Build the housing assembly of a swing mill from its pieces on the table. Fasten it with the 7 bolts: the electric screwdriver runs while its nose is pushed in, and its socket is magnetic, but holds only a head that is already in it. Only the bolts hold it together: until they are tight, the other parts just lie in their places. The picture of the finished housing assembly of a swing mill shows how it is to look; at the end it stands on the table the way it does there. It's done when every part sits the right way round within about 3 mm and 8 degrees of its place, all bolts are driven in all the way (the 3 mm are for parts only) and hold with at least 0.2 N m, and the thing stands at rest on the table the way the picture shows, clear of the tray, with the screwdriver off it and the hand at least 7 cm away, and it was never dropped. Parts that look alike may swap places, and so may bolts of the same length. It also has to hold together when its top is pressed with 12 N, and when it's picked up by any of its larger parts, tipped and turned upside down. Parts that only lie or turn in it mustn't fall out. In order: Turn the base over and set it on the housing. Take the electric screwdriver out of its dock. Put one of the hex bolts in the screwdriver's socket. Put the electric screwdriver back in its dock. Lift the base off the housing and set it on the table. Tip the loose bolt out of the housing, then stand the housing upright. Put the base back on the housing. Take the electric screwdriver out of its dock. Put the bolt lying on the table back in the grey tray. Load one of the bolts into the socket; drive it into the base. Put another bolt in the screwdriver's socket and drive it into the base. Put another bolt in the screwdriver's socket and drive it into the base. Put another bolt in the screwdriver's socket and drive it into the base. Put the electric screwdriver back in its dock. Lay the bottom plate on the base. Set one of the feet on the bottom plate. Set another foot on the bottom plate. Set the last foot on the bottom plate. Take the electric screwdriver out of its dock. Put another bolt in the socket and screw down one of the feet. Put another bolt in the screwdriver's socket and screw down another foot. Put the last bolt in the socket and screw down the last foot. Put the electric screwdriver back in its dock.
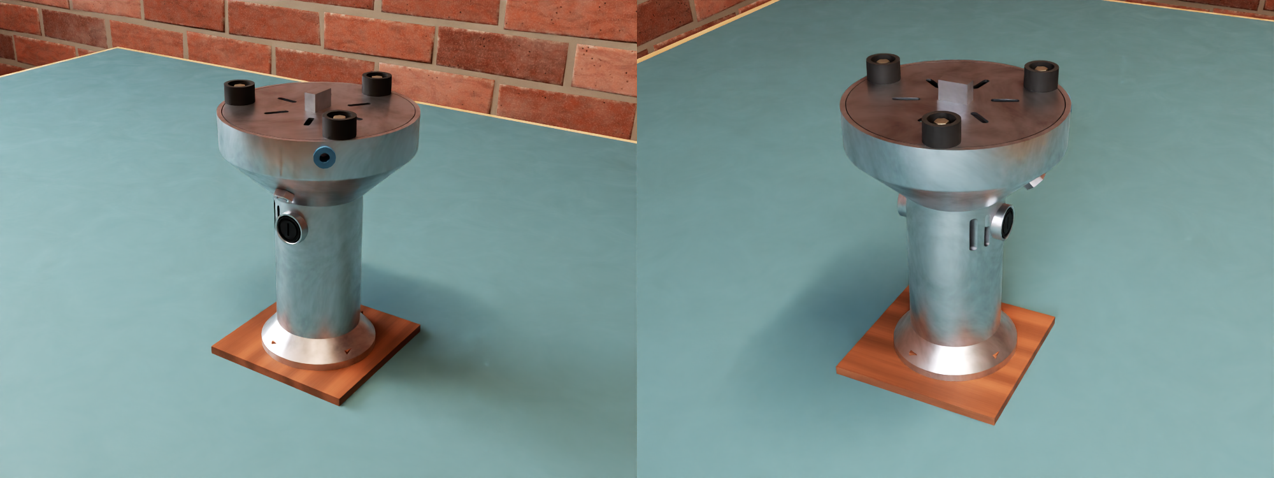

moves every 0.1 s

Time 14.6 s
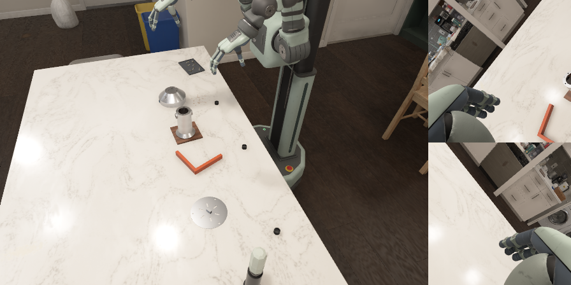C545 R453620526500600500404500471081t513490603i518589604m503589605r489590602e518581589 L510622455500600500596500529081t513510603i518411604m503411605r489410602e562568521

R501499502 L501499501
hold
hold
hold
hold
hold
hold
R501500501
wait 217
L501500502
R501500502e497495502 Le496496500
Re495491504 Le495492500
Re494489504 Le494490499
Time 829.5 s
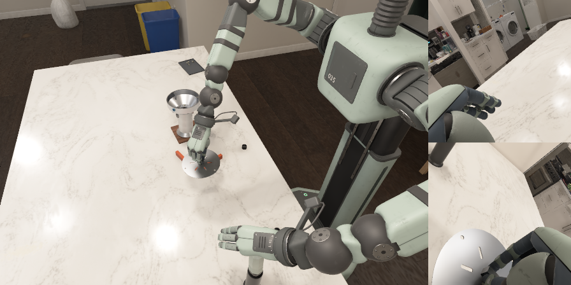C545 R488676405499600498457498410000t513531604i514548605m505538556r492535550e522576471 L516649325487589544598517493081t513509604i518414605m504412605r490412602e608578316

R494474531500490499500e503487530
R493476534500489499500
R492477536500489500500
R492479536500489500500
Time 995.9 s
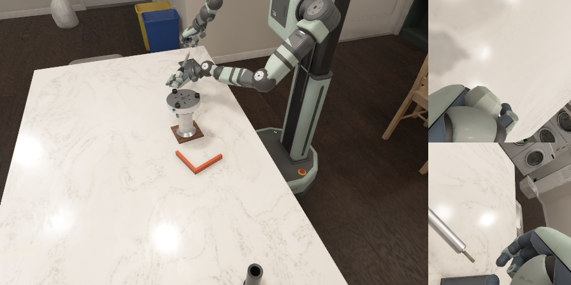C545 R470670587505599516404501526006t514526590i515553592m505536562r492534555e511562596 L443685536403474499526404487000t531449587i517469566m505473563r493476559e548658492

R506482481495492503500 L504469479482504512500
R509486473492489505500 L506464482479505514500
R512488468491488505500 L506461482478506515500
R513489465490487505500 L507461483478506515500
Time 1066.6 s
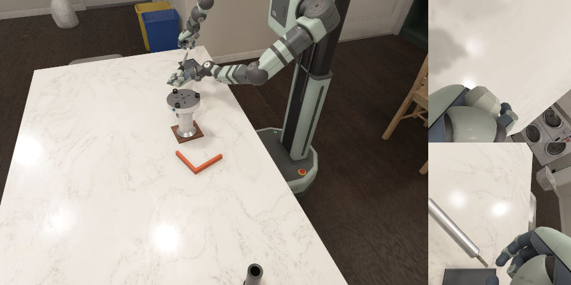C545 R467676590520597517404515525006t515526590i515553592m505536562r492534555e511563593 L444686541405469490532407485000t531449587i517469566m505473562r493477559e542652495

R501478491498497502500 L505475473491503505500
R506480479496492505500 L511462475486504509500
R511483470494487507500 L515456480482505511500
R512486468492485507500 L515455482481505511500
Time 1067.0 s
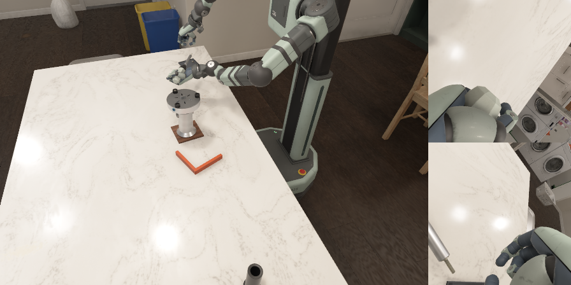C545 R469666581511598513401510513006t515526590i515553592m505536562r492534555e517556593 L448670530410457504544410503000t531449587i517469566m505473562r493477559e542644481

R511487468492485507500 L515456483480505512500
R512488467492485507500 L515457483479505513500
R512489466492485507500 L515458481478505513500
R511488466492485507500 L516456478477506513500e511475473
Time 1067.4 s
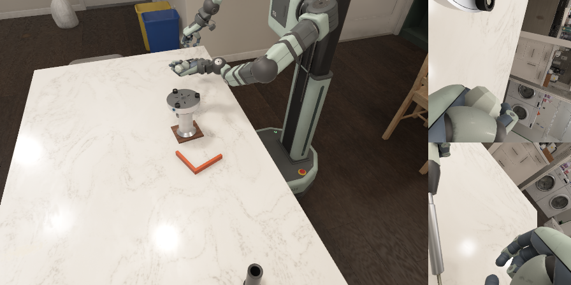C545 R473661566499600502401499489006t515526590i515553592m505536562r492534555e522552592 L455652522420446527560425526000t531449587i517469566m505473562r493477559e543632470

R512488467492485507500 L517455477477506514500
R514487467492485508500 L518457478477506514500
R514487467492485508500 L518459479476506514500
R512487467492485507500 L517461479476506514500
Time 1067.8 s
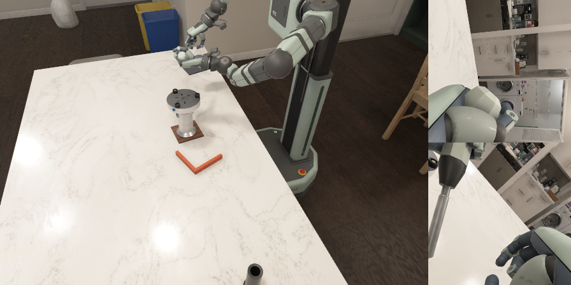C545 R477657552490599491405487470006t515526590i515553592m505536562r492534555e525550591 L462635514434445551575449542000t531449587i517469566m505473562r493477559e552620457

R512489468492485507500 L516464480477507513500r499489482
R512489469492486507500 L515464480476507514500
R513490471492486506500 L516466480476506514500
R511491473493487506500 L517470479477506513500
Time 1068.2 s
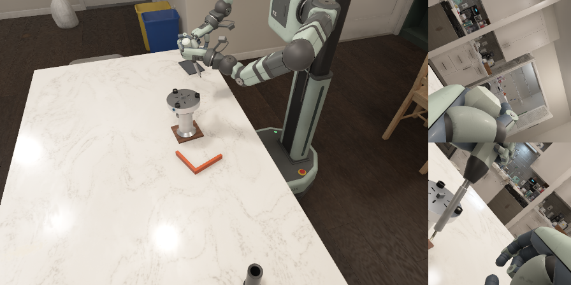C545 R482652537483596476416473452006t515526590i515553592m505536562r492534555e525551591 L470620505451456575587483547000t531449587i517469566m505473562r493477559e564607448

R508491477494489506500 L517475481478506512500
R507491480494490505500 L515480483480505511500
R506492483495491504500 L511490488484504509500
R505493485496493503500 L507502493489503506500
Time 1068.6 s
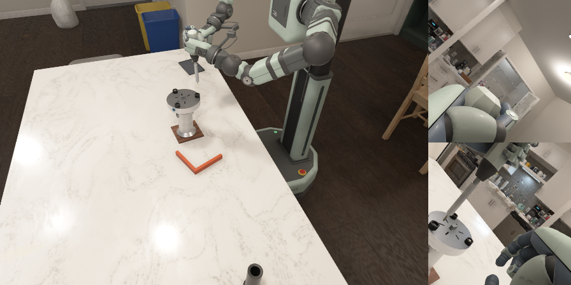C545 R486647525480591464430461441006t515526590i515553592m505536562r492534555e523552591 L477611496465476590591515539000t531449587i517469566m505473562r493477559e574601444

R504495488496494502500 L504510497494502503500
R503496491497495502500 L501512500
R502497495498497502500 L500509502
R502498499 L501503502
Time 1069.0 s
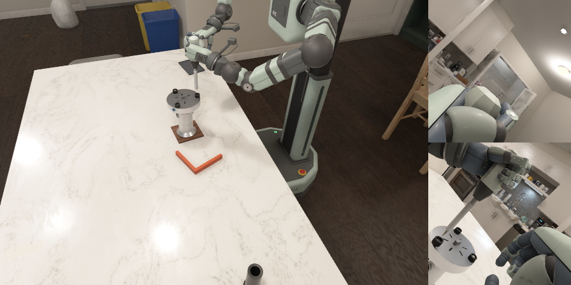C545 R487646520480589458435456438006t515526590i515553592m505536562r492534555e521554591 L478616495467480592591520537000t531449587i517469566m505473562r493477559e573603445

L502499502499500500500
hold
hold
hold
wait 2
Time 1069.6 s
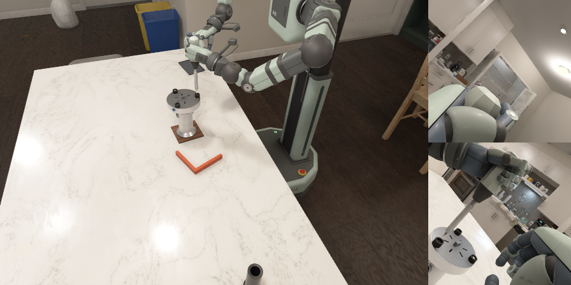C545 R487646520480589458435456438006t515526590i515553592m505536562r492534555e521554591 L478616495467480592591520537000t531449587i517469566m505473562r493477559e573603445

hold
hold
hold
hold
hold
Li499494477
hold
hold
Li500494477
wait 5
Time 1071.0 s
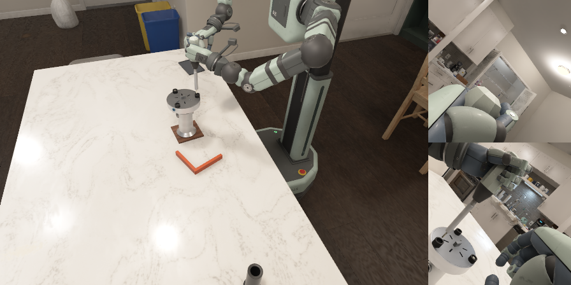C545 R487646520480589458435456438006t515526590i515553592m505536562r492534555e521554591 L478616495467480592591520537000t531449587i516469566m505473562r493477559e573603445

hold
hold
Li501494477
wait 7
Li500494477
hold
L501499502
L501501502
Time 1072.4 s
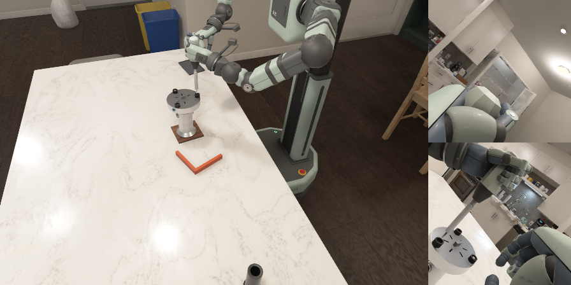C545 R487646520480589458435456438006t515526590i515553592m505536562r492534555e521554591 L478616495467480592591520537000t531449587i517469566m505473562r493477559e573603445

L502502502
L502502502
L502502502
L502502502
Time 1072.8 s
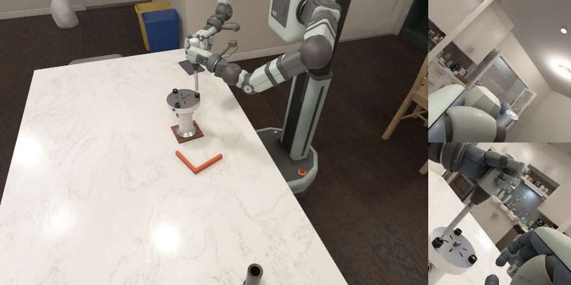C545 R487646520480589458435456438006t515526590i515553592m505536562r492534555e521554591 L478618495467480592591520537000t531449587i517469566m505473562r493477559e572604445

L501501502
hold
L501499502
L501500502
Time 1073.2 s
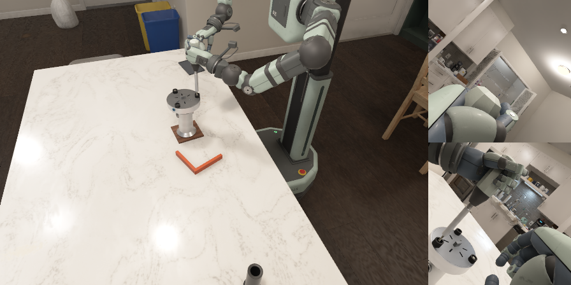C545 R487646520480589458435456438006t515526590i515553592m505536562r492534555e521554591 L478619495467480592591520537000t531449587i517469566m505473562r493477559e572605445

L501501502
hold
L501500502
hold
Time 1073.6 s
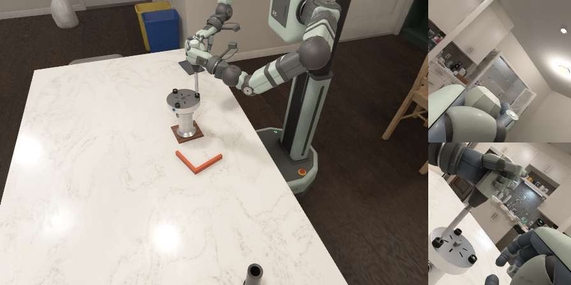C545 R487646520480589458435456438006t515526590i515553592m505536562r492534555e521553591 L478619495467480592591520537000t531449587i517469566m505473562r493477559e572605445

L501498502
hold
hold
hold
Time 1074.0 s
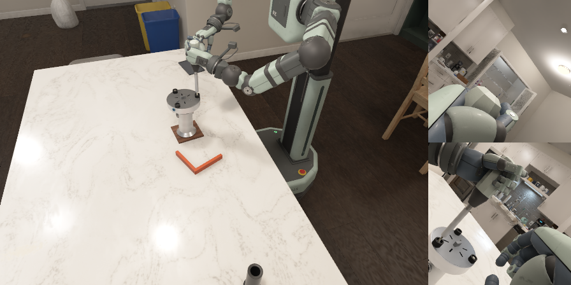C545 R487646520480589458435456438006t515526590i515553592m505536562r492534555e521554591 L478619495467480592591520537000t531449587i517469566m505473562r493477559e572605445

hold
hold
hold
Lm501489482
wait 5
Li499494477
hold
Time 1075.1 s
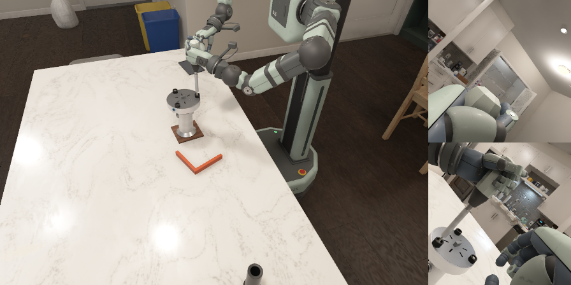C545 R487646520480589458435456438006t515526590i515553592m505536562r492534555e521554591 L478619495467480592591520537000t531449587i516469566m505473562r493477559e572605445

hold
Li500494477
hold
Lm500489482
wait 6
Li501494477
hold
hold
hold
L502499502
L502498503
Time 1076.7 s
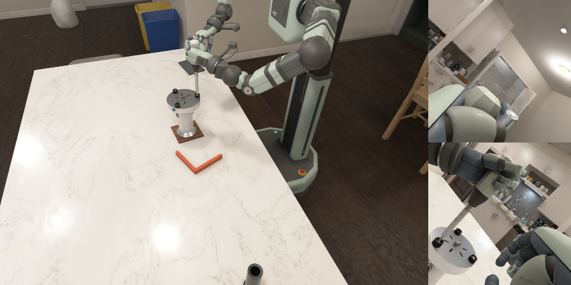C545 R487646520480589458435456438006t515526590i515553592m505536562r492534555e521554591 L478619495467480592591520537000t531449587i517469566m505473562r493477559e572605445

hold
L501498503i500494477
L501498503
hold
L502498502
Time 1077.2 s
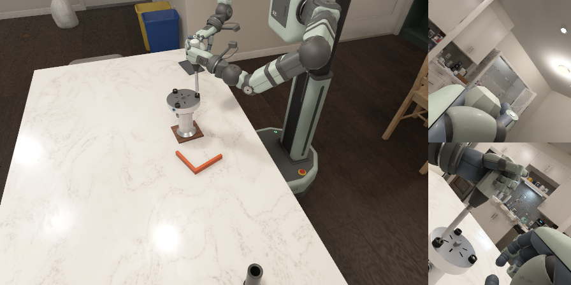C545 R487646520480589458435456438006t515526590i515553592m505536562r492534555e521554591 L478619496467480592591520537000t531449587i517469566m505473562r493477559e572605445

L502499502
L502500501
L501501501
hold
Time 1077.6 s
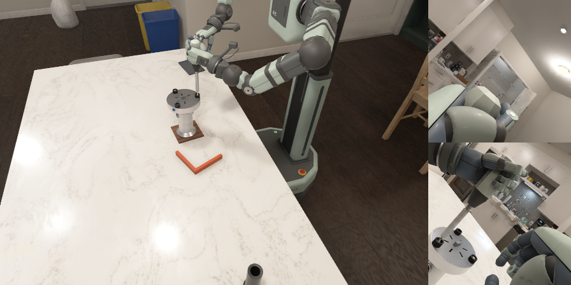C545 R487646520480589458435456438006t515526590i515553592m505536562r492534555e521553591 L479619496467480592591520537000t531449587i517469566m505473562r493477559e572605445

L501498502
hold
hold
hold
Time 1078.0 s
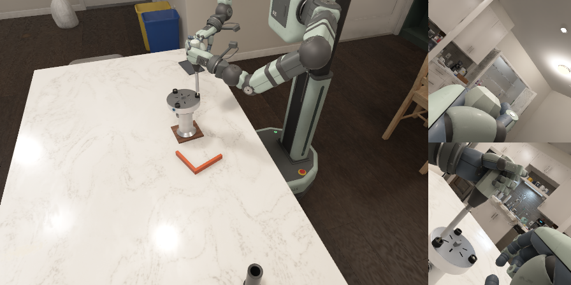C545 R487646520480589458435456438006t515526590i515553592m505536562r492534555e521554591 L479619496467480592591520537000t531449587i517469566m505473562r493477559e572605445

hold
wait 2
L501499502
hold
hold
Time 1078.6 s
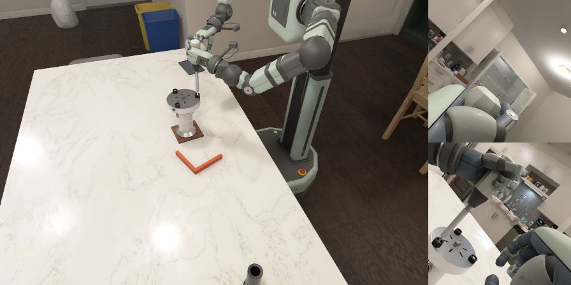C545 R487646520480589458435456438006t515526590i515553592m505536562r492534555e521554591 L479619496467480592591520537000t531449587i517469566m505473562r493477559e572605445

hold
hold
hold
hold
Lm500488482
Li499494477
hold
hold
Li500494477
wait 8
Li501494477
hold
hold
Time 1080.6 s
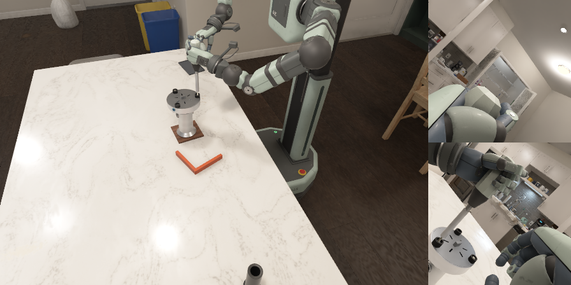C545 R487646520480589458435456438006t515526590i515553592m505536562r492534555e521554591 L479619496467480592591520537000t531449587i517469566m505473562r493477559e572605445

L501498502
L501497501
hold
L500497501
Li500494477
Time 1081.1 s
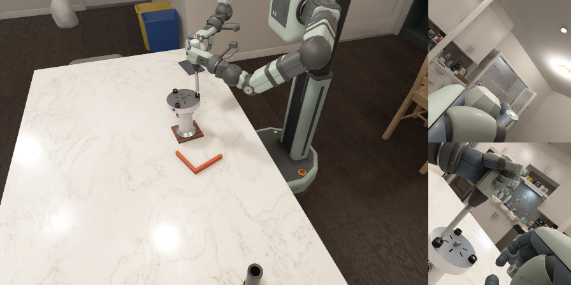C545 R487646520480589458435456438006t515526590i515553592m505536562r492534555e521554591 L479619496467480592591520537000t531449587i517469566m505473562r493477559e572605445

hold
L501499501
L500500501
hold
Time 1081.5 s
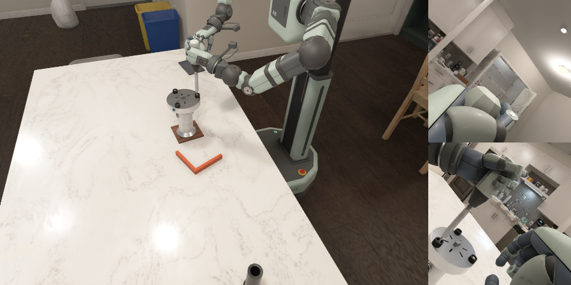C545 R487646520480589458435456438006t515526590i515553592m505536562r492534555e521553591 L478619495467480592591520537000t531449587i517469566m505473562r493477559e572605445

L502500502
L502501501t498489494
hold
L501498502
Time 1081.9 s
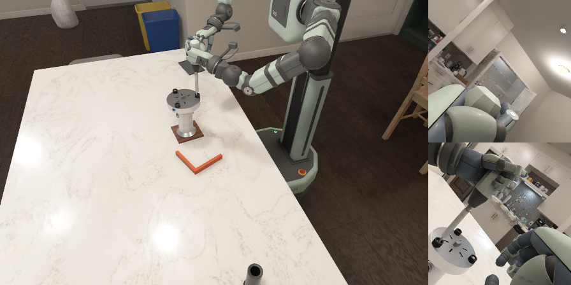C545 R487645520480589458435456438006t515526590i515553592m505536562r492534555e521553591 L479619495467480592591520537000t532449588i517469566m505473562r493477559e572605445

hold
hold
hold
hold
